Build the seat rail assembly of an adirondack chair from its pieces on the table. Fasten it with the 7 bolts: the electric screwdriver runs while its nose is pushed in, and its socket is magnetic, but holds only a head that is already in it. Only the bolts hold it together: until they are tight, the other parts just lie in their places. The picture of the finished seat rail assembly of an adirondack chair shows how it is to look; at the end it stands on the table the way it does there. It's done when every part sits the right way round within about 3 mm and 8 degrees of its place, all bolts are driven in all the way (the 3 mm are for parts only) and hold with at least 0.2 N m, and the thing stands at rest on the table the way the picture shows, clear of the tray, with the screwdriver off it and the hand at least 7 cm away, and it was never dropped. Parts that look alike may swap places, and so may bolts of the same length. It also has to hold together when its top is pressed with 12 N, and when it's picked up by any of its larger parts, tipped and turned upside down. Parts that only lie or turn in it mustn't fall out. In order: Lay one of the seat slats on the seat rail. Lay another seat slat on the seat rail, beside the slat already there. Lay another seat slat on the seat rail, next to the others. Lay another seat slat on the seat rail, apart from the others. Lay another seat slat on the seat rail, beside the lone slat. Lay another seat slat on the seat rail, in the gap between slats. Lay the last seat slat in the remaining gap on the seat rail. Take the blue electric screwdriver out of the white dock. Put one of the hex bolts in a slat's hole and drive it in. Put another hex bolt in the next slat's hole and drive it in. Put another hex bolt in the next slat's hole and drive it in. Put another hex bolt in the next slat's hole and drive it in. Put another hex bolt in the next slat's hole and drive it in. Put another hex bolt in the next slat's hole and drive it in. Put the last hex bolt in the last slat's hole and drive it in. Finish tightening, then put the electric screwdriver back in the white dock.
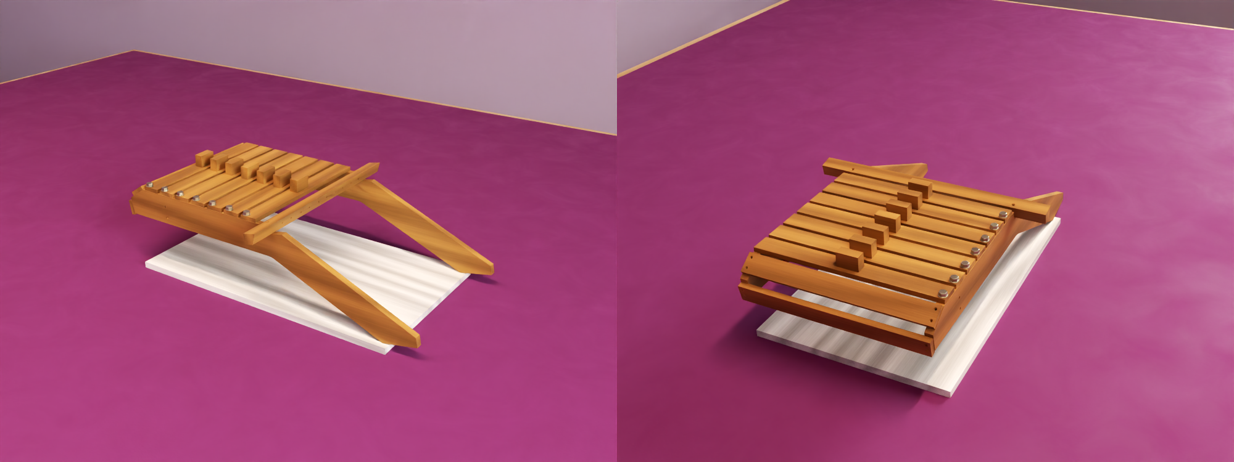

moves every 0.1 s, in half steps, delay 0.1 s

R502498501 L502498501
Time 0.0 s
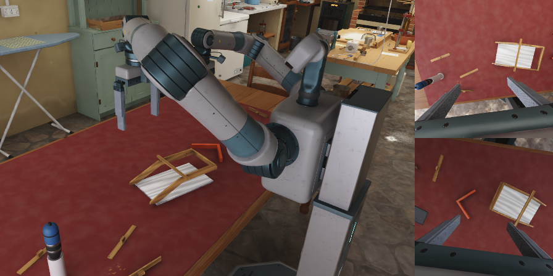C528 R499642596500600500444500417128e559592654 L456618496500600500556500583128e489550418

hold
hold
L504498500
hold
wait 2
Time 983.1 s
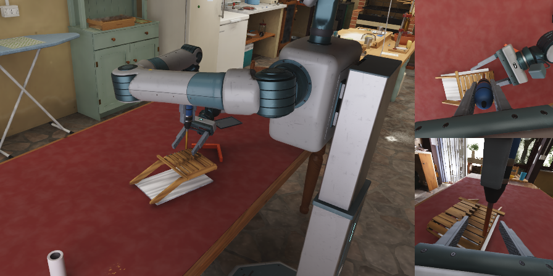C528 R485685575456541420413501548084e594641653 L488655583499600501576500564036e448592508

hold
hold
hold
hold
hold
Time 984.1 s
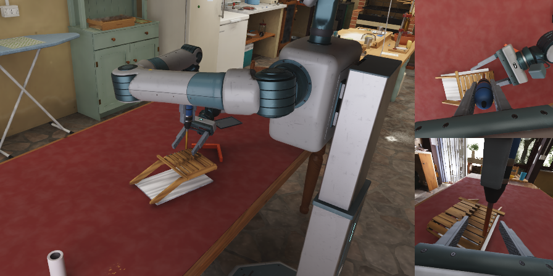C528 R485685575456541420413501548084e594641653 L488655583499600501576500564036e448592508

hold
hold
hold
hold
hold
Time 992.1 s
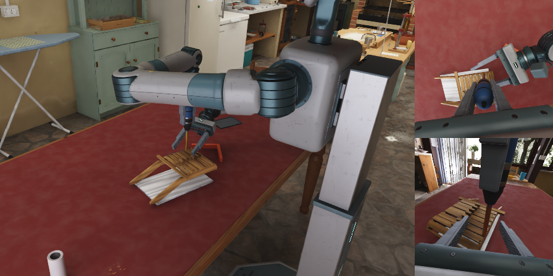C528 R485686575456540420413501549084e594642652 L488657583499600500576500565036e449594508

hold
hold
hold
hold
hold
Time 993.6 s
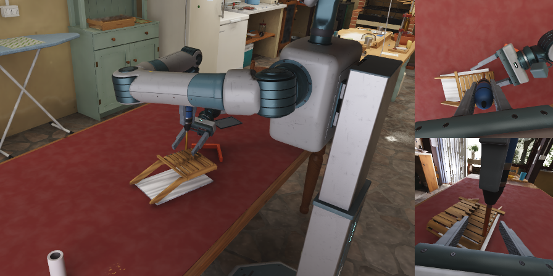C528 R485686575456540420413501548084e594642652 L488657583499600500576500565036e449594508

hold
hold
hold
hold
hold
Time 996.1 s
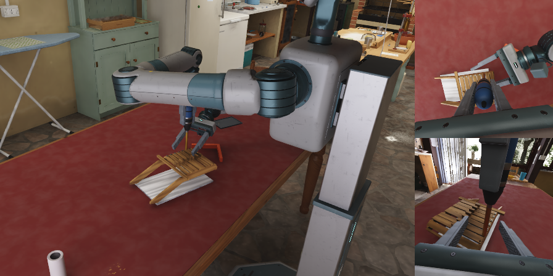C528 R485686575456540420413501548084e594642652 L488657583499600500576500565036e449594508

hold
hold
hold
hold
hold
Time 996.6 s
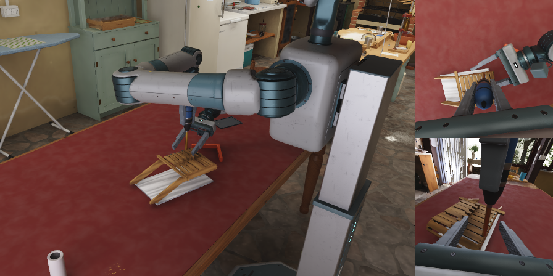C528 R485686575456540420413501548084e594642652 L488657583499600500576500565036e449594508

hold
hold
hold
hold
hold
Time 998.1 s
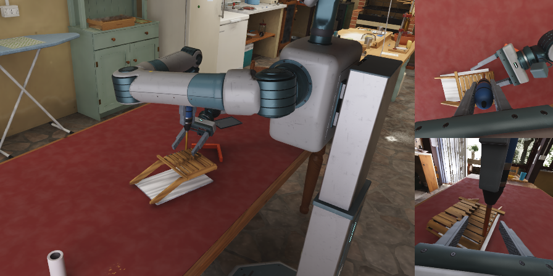C528 R485686575456540420413501548084e594642652 L488657583499600500576500565036e449594508

hold
hold
hold
hold
hold
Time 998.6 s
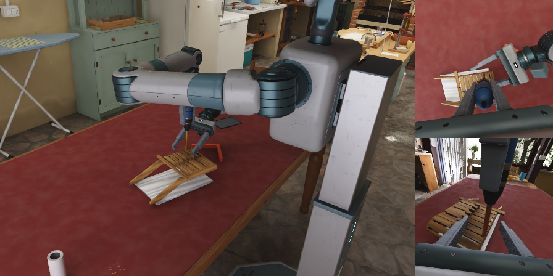C528 R485686575456540420413501548084e594642652 L488657583499600500576500564036e449594508

hold
hold
hold
hold
hold
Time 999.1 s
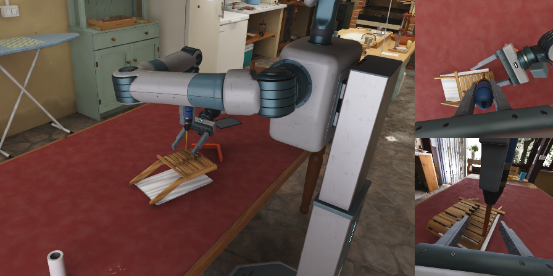C528 R485686575456540420413501548084e594642652 L488657583499600500576500564036e449594508

hold
hold
hold
hold
hold
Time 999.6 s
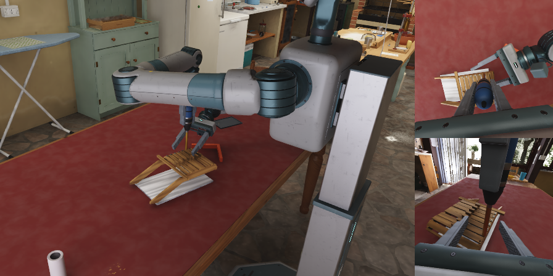C528 R485686575456540420413501548084e594642652 L488657583499600500576500564036e449594508

hold
hold
hold
hold
hold
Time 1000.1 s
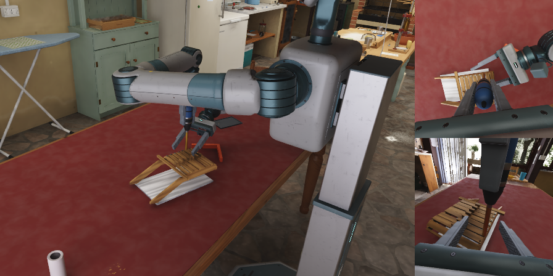C528 R485686575456540420413501548084e594642652 L488657583499600500576500564036e449594508

hold
hold
hold
hold
hold
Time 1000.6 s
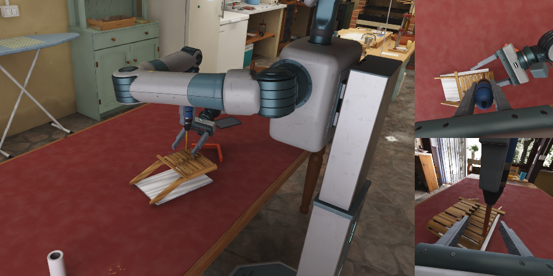C528 R485686575456540420413501548084e594642652 L488657583499600500576500564036e449594508

hold
hold
hold
hold
hold
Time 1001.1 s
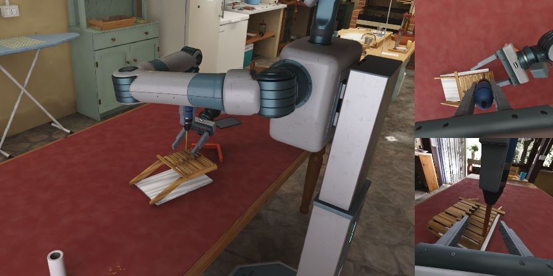C528 R485686575456540420413501548084e594642652 L488657583499600500576500564036e449594508

hold
hold
hold
hold
hold
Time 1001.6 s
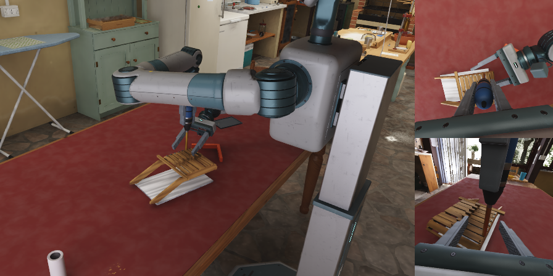C528 R485686575456540420413501548084e594642652 L488657583499600500576500564036e449594508

hold
hold
hold
hold
hold
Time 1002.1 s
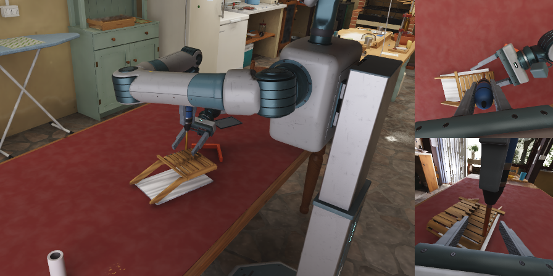C528 R485686575456540420413501548084e594642652 L488657583499600500576500564036e449594508

hold
hold
hold
hold
hold
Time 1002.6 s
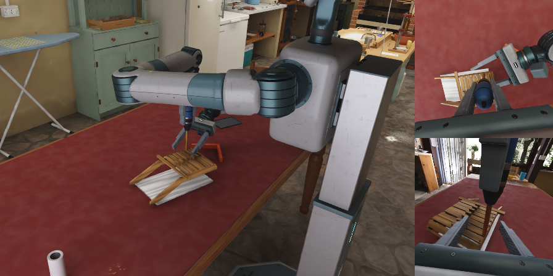C528 R485686575456540420413501548084e594642652 L488657583499600500576500564036e449594508

hold
hold
hold
hold
hold
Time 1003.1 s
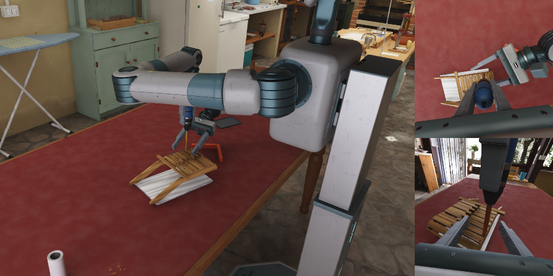C528 R485686575456540420413501548084e594642652 L488657583499600500576500564036e449594508

hold
hold
hold
hold
hold
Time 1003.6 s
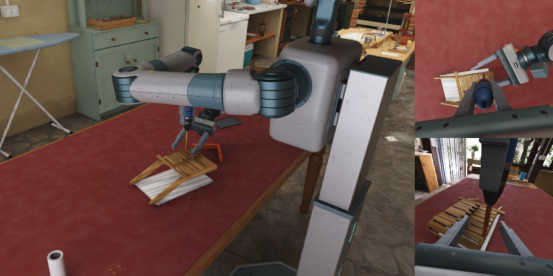C528 R485686575456540420413501548084e594642652 L488657583499600500576500564036e449594508

hold
hold
hold
hold
hold
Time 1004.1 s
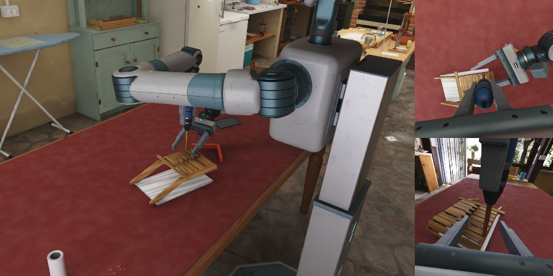C528 R485686575456540420413501548084e594642652 L488657583499600500576500564036e449594508

hold
hold
hold
hold
hold
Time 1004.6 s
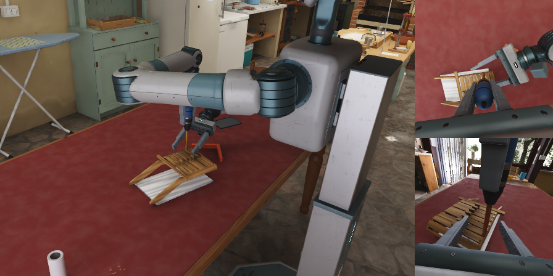C528 R485686575456540420413501548084e594642652 L488657583499600500576500564036e449594508

hold
hold
hold
hold
hold
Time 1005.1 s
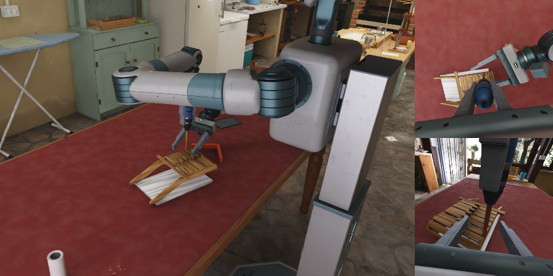C528 R485686575456540420413501548084e594642652 L488657583499600500576500564036e449594508

hold
hold
hold
hold
hold
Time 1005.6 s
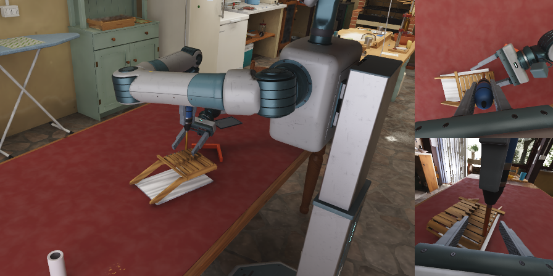C528 R485686575456540420413501548084e594642652 L488657583499600500576500564036e449594508

hold
hold
hold
hold
hold
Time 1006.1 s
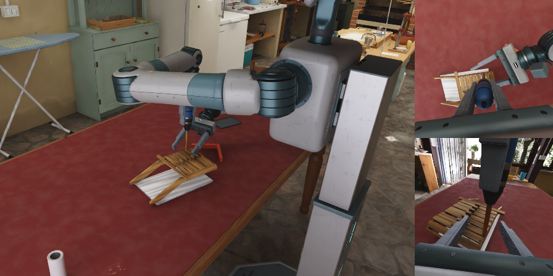C528 R485686575456540420413501548084e594642652 L488657583499600500576500564036e449594508

hold
hold
hold
hold
hold
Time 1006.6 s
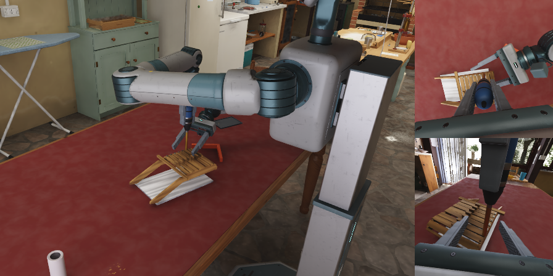C528 R485686575456540420413501548084e594642652 L488657583499600500576500564036e449594508

hold
hold
hold
hold
hold
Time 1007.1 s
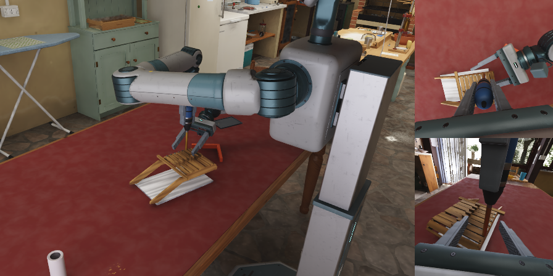C528 R485686575456540420413501548084e594642652 L488657583499600500576500564036e449594508

hold
hold
hold
hold
hold
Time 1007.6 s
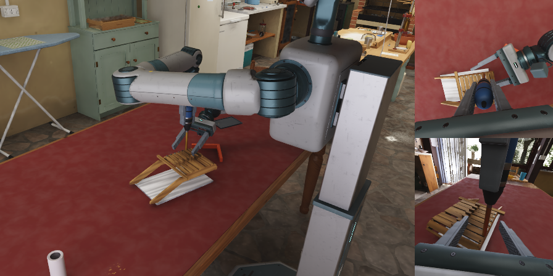C528 R485686575456540420413501548084e594642652 L488657583499600500576500564036e449594508

hold
hold
hold
hold
hold
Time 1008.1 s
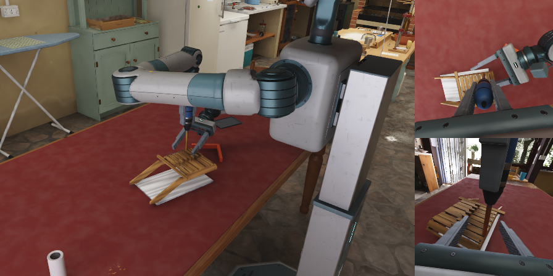C528 R485686575456540420413501548084e594642652 L488657583499600500576500564036e449594508

hold
hold
hold
hold
hold
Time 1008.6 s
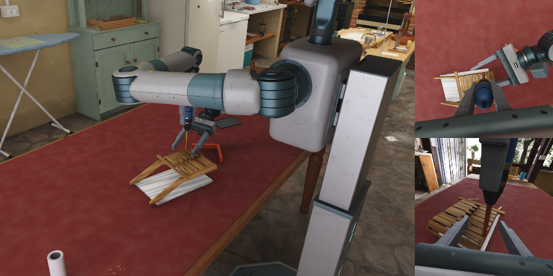C528 R485686575456540420413501548084e594642652 L488657583499600500576500564036e449594508

hold
hold
hold
hold
hold
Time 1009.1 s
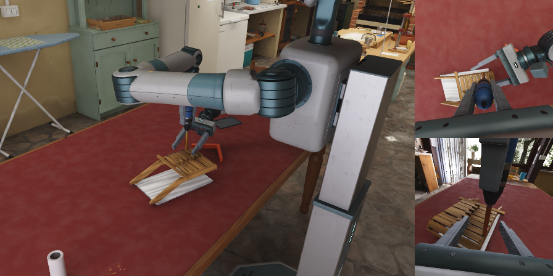C528 R485686575456540420413501548084e594642652 L488657583499600500576500564036e449594508

hold
hold
hold
hold
hold
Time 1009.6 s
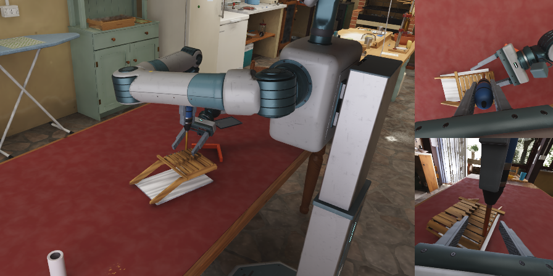C528 R485686575456540420413501548084e594642652 L488657583499600500576500564036e449594508

hold
hold
hold
hold
hold
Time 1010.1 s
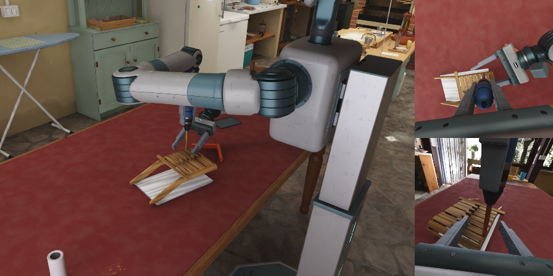C528 R485686575456540420413501548084e594642652 L488657583499600500576500564036e449594508

hold
hold
hold
hold
hold
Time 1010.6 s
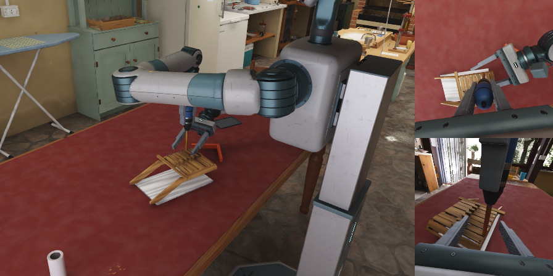C528 R485686575456540420413501548084e594642652 L488657583499600500576500564036e449594508

hold
hold
hold
hold
hold
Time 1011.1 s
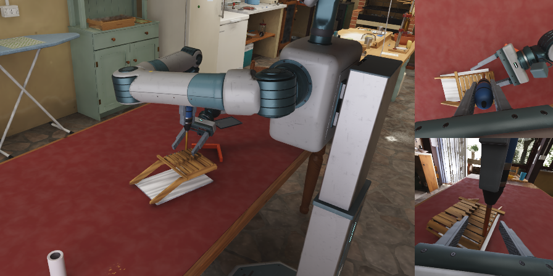C528 R485686575456540420413501548084e594642652 L488657583499600500576500564036e449594508

L500508496
L500500496
L500490494
L500478494
R501504498 L500468496
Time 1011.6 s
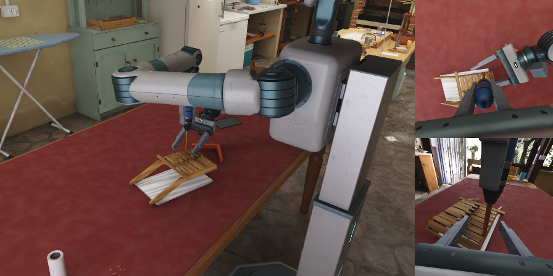C528 R485686575456540420413502548084e594642652 L488657583499600501576500564036e448593507

R505492504 L502450496
R509476515 L504432500
R522462540 L510424508
R536454565502502501495 L515424517
R542460585509514495500 L517434522e510456528
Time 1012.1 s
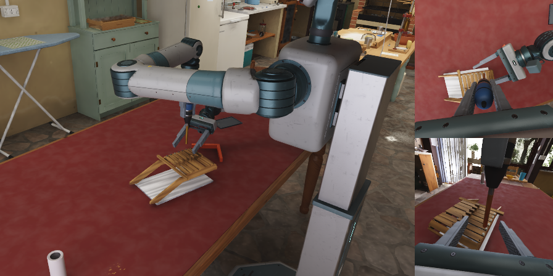C528 R486683578456541420413501549084e596640654 L488647583499600501576500564036e448588508

R539466594515528489490e569426553 L517450522
R530482593521540485500 L513468516502500501500
R523500590523548481500e548410555 L507484505e502492510
R518510586524552480494
R520514587523552477500e539444525
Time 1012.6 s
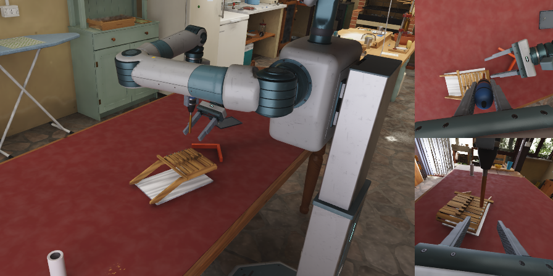C528 R493678596445553435424501565073e609625664 L491638587499600501576500565036e450582513

R525516586521552476500e545486506
R528518594519556471493e544514493
R531522606518564467500
R534522616518572462493
R537524624517576459500
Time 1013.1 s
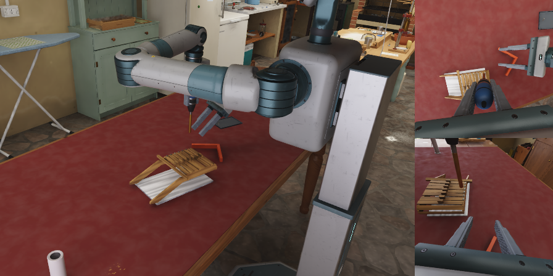C528 R498682615438571466453502589060e618620666 L491638587499600501576500565036e450581513

R541524625512576455494
R542526622509576454500e468496504
R544526618502576453493
R543524614498576454500
R545520610491574453493
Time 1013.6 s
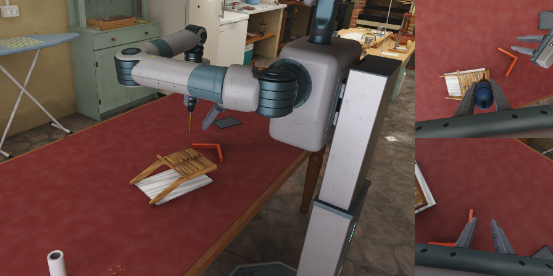C528 R506688640455589501505501600040e617620667 L491638587499600501576500565036e450581513

R544516607487574453500
R545514604482574455493
R543514598478574458500
R543514594475574461494
R541512593471574466500
